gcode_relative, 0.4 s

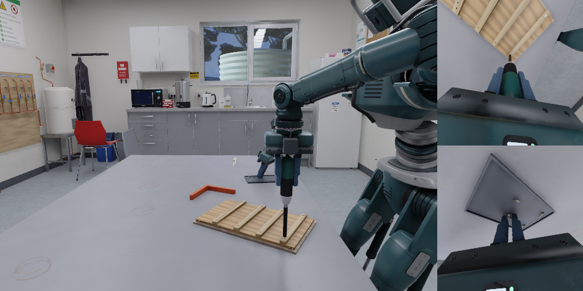R 426 -326 18, 34 -19 -92, 50 87 0, 9. L 408 261 182, 0 -1 -100, -100 1 0, 30. Base. Camera 529 948 404, 7 -98 -19, -100 -7 -1

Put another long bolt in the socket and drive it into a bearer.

T1 G91 G1 X0.9 Y-1.6 Z-2.0 A7.2 B12.2 C0.7 S9.5
T2 G91 G1 X0.2 Y-1.3 Z-2.6 A0.0 B0.0 C0.0 S0.0
